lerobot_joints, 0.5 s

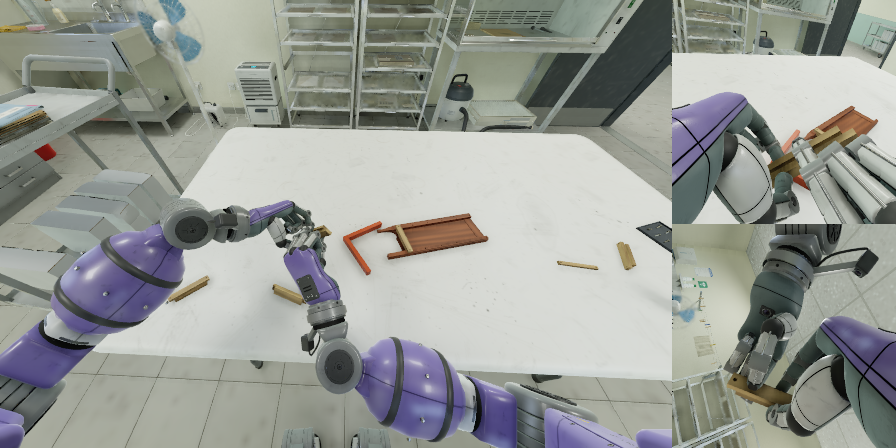R joints 39 21 -73 115 -88 -59 47, 436 43 949, 97 -17 -15, 23 65 73, 6, tips 16 32 124, 16 60 126, 7 45 63, -10 43 56. L joints 44 44 -28 118 70 -52 33, 448 56 918, -19 -69 -70, -95 31 -4, 2, tips 17 -34 106, 18 -57 108, 6 -45 63, -10 -43 56. Torso joints 430. Base. Head 0 50. Camera 164 0 1307, 64 0 -77, 0 -100 0
{"right_j1.pos": 39.3, "right_j2.pos": 21.5, "right_j3.pos": -72.8, "right_j4.pos": 114.7, "right_j5.pos": -87.7, "right_j6.pos": -59.4, "right_j7.pos": 47.0, "right_grip.pos": 6, "right_thumb_x.pos": 15.6, "right_thumb_y.pos": 31.9, "right_thumb_z.pos": 124.4, "right_index_x.pos": 15.9, "right_index_y.pos": 60.2, "right_index_z.pos": 125.8, "right_middle_x.pos": 6.9, "right_middle_y.pos": 44.8, "right_middle_z.pos": 62.8, "right_ring_x.pos": -9.8, "right_ring_y.pos": 42.5, "right_ring_z.pos": 55.8, "left_j1.pos": 44.0, "left_j2.pos": 43.5, "left_j3.pos": -28.2, "left_j4.pos": 117.6, "left_j5.pos": 70.2, "left_j6.pos": -52.4, "left_j7.pos": 33.5, "left_grip.pos": 2, "left_thumb_x.pos": 16.7, "left_thumb_y.pos": -33.7, "left_thumb_z.pos": 106.3, "left_index_x.pos": 18.4, "left_index_y.pos": -57.3, "left_index_z.pos": 107.9, "left_middle_x.pos": 6.4, "left_middle_y.pos": -44.8, "left_middle_z.pos": 62.7, "left_ring_x.pos": -10.0, "left_ring_y.pos": -43.4, "left_ring_z.pos": 55.6, "t1.pos": 429.5, "forward.pos": 0.0, "left.pos": 0.0, "turn_left.pos": 0.0, "pan.pos": 0.0, "tilt.pos": 50.0}

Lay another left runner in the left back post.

{"right_j1.pos": 39.3, "right_j2.pos": 21.5, "right_j3.pos": -72.9, "right_j4.pos": 114.8, "right_j5.pos": -87.7, "right_j6.pos": -59.4, "right_j7.pos": 46.9, "right_grip.pos": 0, "right_thumb_x.pos": 17.2, "right_thumb_y.pos": 44.8, "right_thumb_z.pos": 120.5, "right_index_x.pos": 17.7, "right_index_y.pos": 48.1, "right_index_z.pos": 121.9, "right_middle_x.pos": 6.9, "right_middle_y.pos": 44.8, "right_middle_z.pos": 62.7, "right_ring_x.pos": -9.8, "right_ring_y.pos": 42.6, "right_ring_z.pos": 55.8, "left_j1.pos": 44.0, "left_j2.pos": 43.5, "left_j3.pos": -28.2, "left_j4.pos": 117.6, "left_j5.pos": 70.1, "left_j6.pos": -52.4, "left_j7.pos": 33.5, "left_grip.pos": 7, "left_thumb_x.pos": 16.8, "left_thumb_y.pos": -29.9, "left_thumb_z.pos": 107.4, "left_index_x.pos": 18.6, "left_index_y.pos": -59.7, "left_index_z.pos": 107.9, "left_middle_x.pos": 6.4, "left_middle_y.pos": -44.1, "left_middle_z.pos": 63.2, "left_ring_x.pos": -9.9, "left_ring_y.pos": -43.4, "left_ring_z.pos": 55.6, "t1.pos": 429.5, "forward.pos": 0.0, "left.pos": -0.1, "turn_left.pos": 0.0, "pan.pos": 0.0, "tilt.pos": 50.0}
